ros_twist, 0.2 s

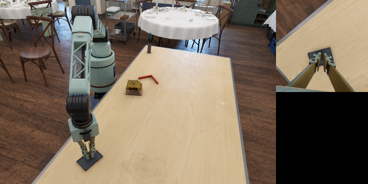R 28 -992 34, -1 0 -100, 94 35 -1, 11. Base. Camera 211 -1591 867, 8 80 -59, 100 -9 2

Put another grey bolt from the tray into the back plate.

twist: {linear: {x: 0.000, y: 0.000, z: -0.019}, angular: {x: 0.00, y: 0.00, z: -0.05}}
gripper: {position: 0.011}
cmd_vel: {linear: {x: 0.000, y: 0.000}, angular: {z: 0.00}}
